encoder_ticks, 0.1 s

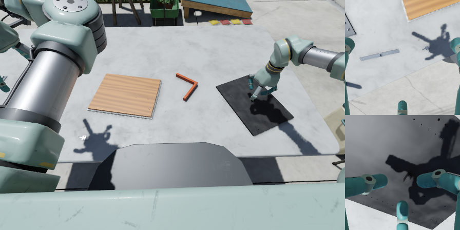R joints 83 52 -103 74 -113 84 -23, 544 -412 810, 0 0 -100, -93 -36 0, 46, tips 0 -31 134, 27 15 134, -27 15 134. L joints 94 -11 77 92 -47 -130 55, 476 438 1039, 0 0 -100, 0 -100 0, 142, tips 0 82 147, 71 -41 147, -71 -41 147. Torso joints 355. Base. Head -2 59. Camera 95 -3 1374, 52 -1 -86, -3 -100 0
2990,2637,874,2893,757,2998,1790,46,0,-31,134,27,15,134,-27,15,134,3116,1923,2923,3096,1511,566,2674,142,0,82,147,71,-41,147,-71,-41,147,355,0,0,2048,2029,2714

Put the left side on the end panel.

2965,2644,877,2897,755,2973,1799,38,0,-27,133,23,14,133,-23,14,133,3116,1923,2923,3096,1511,566,2674,142,0,82,147,71,-41,147,-71,-41,147,355,0,0,2048,2029,2714
